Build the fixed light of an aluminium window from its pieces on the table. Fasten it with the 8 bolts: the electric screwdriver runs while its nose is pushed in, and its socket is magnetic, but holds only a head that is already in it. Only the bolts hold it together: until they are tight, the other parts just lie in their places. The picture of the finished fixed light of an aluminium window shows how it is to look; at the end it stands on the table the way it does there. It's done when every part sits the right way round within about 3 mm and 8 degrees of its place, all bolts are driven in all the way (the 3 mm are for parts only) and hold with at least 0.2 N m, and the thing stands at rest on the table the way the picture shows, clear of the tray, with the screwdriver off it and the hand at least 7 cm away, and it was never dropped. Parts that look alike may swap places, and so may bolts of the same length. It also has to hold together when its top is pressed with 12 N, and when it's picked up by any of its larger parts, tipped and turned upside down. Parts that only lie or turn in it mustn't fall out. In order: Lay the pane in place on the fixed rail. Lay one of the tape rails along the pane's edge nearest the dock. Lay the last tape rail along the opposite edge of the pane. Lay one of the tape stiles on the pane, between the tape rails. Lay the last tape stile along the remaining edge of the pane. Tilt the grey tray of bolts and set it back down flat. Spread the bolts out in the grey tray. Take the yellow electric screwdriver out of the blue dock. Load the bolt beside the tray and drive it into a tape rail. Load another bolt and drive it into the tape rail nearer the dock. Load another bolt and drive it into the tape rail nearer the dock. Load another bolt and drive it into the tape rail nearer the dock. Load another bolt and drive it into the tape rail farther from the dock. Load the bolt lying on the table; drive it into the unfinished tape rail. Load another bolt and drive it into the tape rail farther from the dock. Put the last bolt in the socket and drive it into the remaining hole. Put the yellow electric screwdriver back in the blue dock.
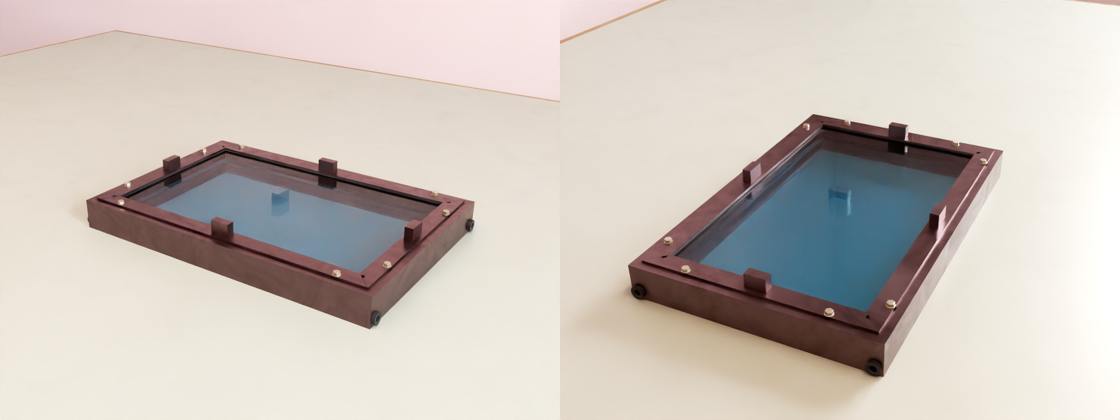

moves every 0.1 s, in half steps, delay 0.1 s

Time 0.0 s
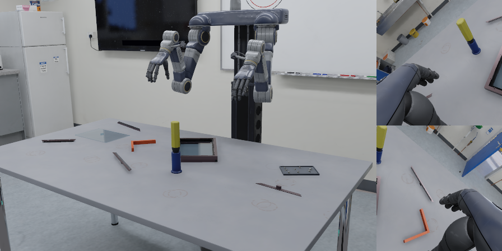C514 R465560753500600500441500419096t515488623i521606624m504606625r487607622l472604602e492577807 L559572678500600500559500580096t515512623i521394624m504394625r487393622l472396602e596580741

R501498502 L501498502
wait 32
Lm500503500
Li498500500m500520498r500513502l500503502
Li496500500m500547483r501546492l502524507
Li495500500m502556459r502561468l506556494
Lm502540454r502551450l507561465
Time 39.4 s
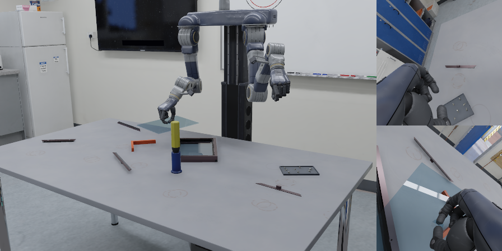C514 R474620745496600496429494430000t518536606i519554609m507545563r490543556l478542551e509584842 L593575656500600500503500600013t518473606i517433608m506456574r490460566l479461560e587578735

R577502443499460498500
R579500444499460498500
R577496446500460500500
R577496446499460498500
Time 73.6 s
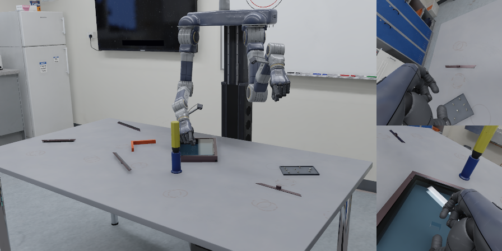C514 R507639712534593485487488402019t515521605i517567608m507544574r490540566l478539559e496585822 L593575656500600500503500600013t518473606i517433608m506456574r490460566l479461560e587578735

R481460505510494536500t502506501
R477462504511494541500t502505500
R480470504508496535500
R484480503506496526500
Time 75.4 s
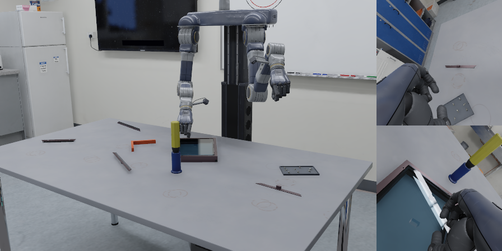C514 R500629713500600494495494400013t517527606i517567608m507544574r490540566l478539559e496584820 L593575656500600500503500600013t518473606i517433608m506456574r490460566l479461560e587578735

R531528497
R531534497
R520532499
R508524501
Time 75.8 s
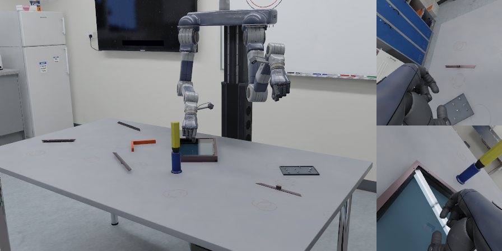C514 R507636711500600495495494400013t517527606i517567608m507544574r490540566l478539559e496584818 L593575656500600500503500600013t518473606i517433608m506456574r490460566l479461560e587578735

R503520503
R500514503
R500508503
hold
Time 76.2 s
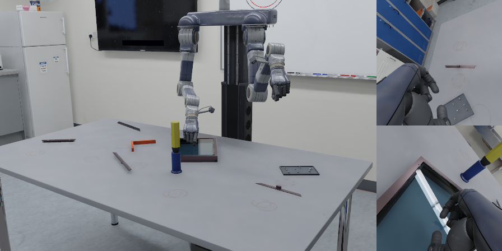C514 R507640711500600494495494400013t517527606i517567608m507544574r490540566l478539559e496584818 L593575656500600500503500600013t518473606i517433608m506456574r490460566l479461560e587578735

R500498503
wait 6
R500500503
R500502503
hold
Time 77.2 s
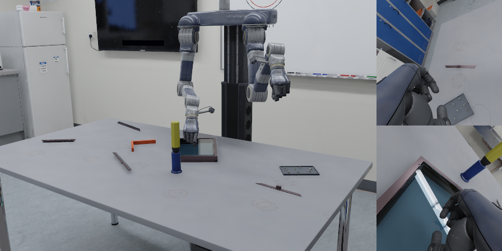C514 R507640712500600494495494400013t517527606i517567608m507544574r490540566l478539559e496584818 L593575656500600500503500600013t518473606i517433608m506456574r490460566l479461560e587578735

R500500503
R500500503
R500502503
hold
R500502503
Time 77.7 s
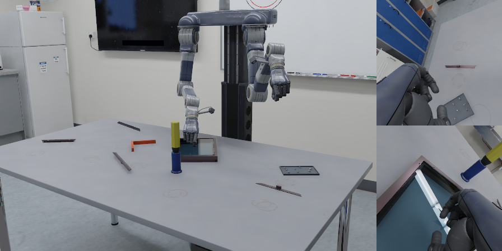C514 R507641712500600494495494400013t517527606i517567608m507544574r490540566l478539559e496584818 L593575656500600500503500600013t518473606i517433608m506456574r490460566l479461560e587578735

R498502501
hold
R500502503
R498504504
hold
R500498503
Rt500498501i500499500
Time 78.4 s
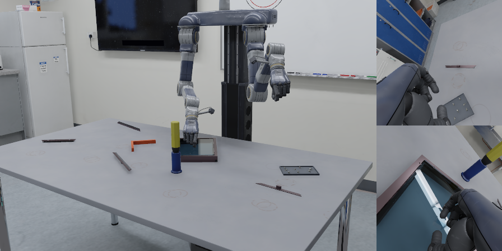C514 R507641712500600494495494400013t517528606i517567608m507544574r490540566l478539559e496584818 L593575656500600500503500600013t518473606i517433608m506456574r490460566l479461560e587578735

Rt500501500i501496499m500500499r500500499l500500499
Rt500504498i501493497m500500497r500500497l501500497
R500500503t500507498i501493497
Rt501507498m500500497r500500497
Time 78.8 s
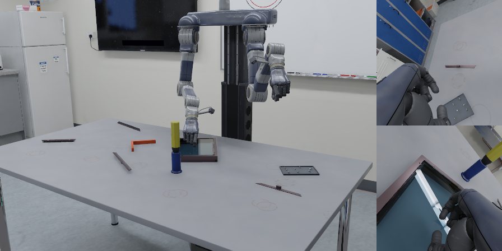C514 R507641712500600494495494400010t517528606i518563607m507544573r490540565l479539558e496584818 L593575656500600500503500600013t518473606i517433608m506456574r490460566l479461560e587578735

Rt500497501i499506502m500500502r500500502l500500502
Rt500494502r500500502l500500502
hold
Rm500500502r500500501l500500501
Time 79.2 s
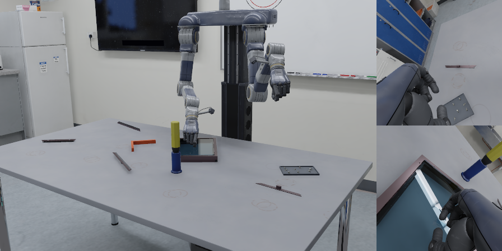C514 R507641712500600494495494400009t518530605i518565607m507543573r490540565l479539558e496584818 L593575656500600500503500600013t518473606i517433608m506456574r490460566l479461560e587578735

Rr500500501
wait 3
Rt499499501
hold
Rt499501501i500498500
Rt500504500i500495500
hold
Rt501504500i501495500
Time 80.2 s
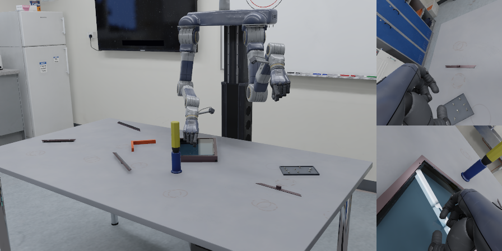C514 R507641712500600494495494400011t517529606i518565607m507543574r490540566l479539559e496584818 L593575656500600500503500600013t518473606i517433608m506456574r490460566l479461560e587578735

Ri500495500
hold
Rt500502500i501495500
Rt500503500i501495500
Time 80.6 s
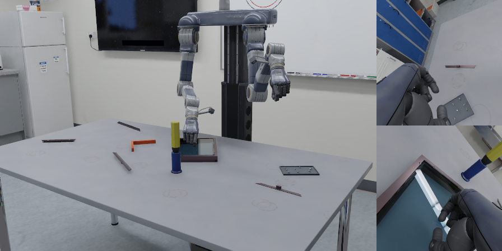C514 R507641712500600494495494400004t518533606i518559608m507543574r490540566l479539559e496584818 L593575656500600500503500600013t518473606i517433608m506456574r490460566l479461560e587578735

Ri501495500
Rt500503500i500498500
Rt500500499i500499499
Rt501505497i501494496m500500498r500500498l500500499
Rt501511494i502489493m500500497r500500497l500500497
Rt502513493i503487492m500500497
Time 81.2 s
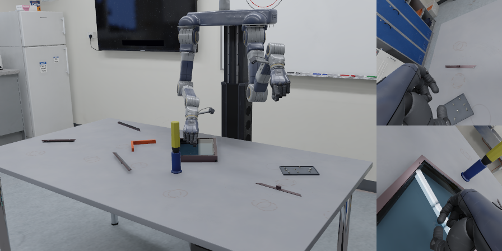C514 R507641712500600494495494400000t518535606i519555608m507543574r490540566l479539559e496584818 L593575656500600500503500600013t518473606i517433608m506456574r490460566l479461560e587578735

Rm500500497r500500497
Rt501514493i502486492m500500497r500500497l501501498
Rt502514492m500500497l501501498
Ri503486491m500500497r500500497l501501498
